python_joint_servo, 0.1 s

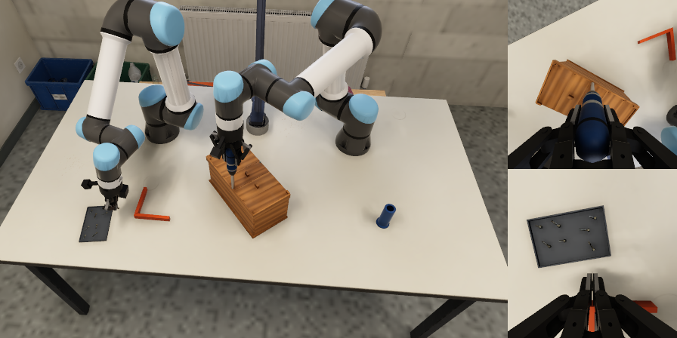R joints -19 7 130 141 101 72, 500 -481 71, 1 -20 -98, -100 2 -2, 2. L joints 38 14 80 94 90 16, 448 -52 314, 2 -1 -100, -38 -93 0, 34. Camera 1195 72 1197, -62 -5 -78, -8 100 0
right.servo_j([-0.336, 0.115, 2.272, 2.457, 1.761, 1.252])
right.gripper.move(0.002)
left.servo_j([0.665, 0.242, 1.388, 1.645, 1.577, 0.280])
left.gripper.move(0.034)

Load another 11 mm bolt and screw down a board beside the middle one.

right.servo_j([-0.331, 0.042, 2.283, 2.358, 1.667, 1.226])
right.gripper.move(0.000)
left.servo_j([0.664, 0.244, 1.394, 1.650, 1.576, 0.279])
left.gripper.move(0.024)
